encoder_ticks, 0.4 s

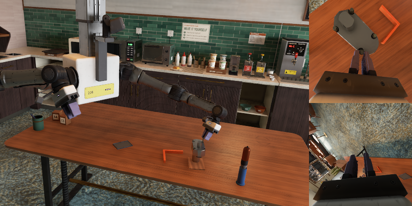R joints 123 74 -107 110 -89 68 112, 527 -399 470, 55 15 -82, -79 -21 -57, 20. L joints 65 38 -57 42 92 -94 -105, 629 398 168, -13 -45 -88, -97 25 1, 11. Torso joints 379. Base. Camera 1424 -848 867, -67 67 -33, 69 72 6
3452,2891,829,3301,1034,2827,3325,20,2782,2481,1396,2530,3092,979,854,11,379,0,0,2048

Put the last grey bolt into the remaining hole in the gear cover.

3453,2891,829,3301,1034,2827,3325,20,2778,2481,1396,2531,3091,983,853,8,379,0,0,2048
